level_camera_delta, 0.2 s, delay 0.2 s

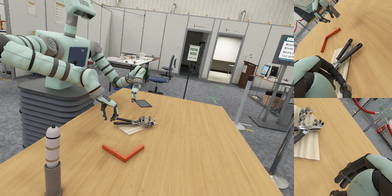R -127 338 690, 0 100 0, 100 0 5, 14, tips 13 26 104, 20 52 106, 5 53 105. L -42 358 1019, -2 100 0, -1 0 100, 5, tips 14 -25 90, 15 -50 92, 5 -37 54. Base. Camera 449, 4 30 95, 99 -14 0

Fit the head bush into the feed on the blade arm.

R500500500500500500501t500500500 L548499420500481498495t501497499i501505498m500500500 B500500500
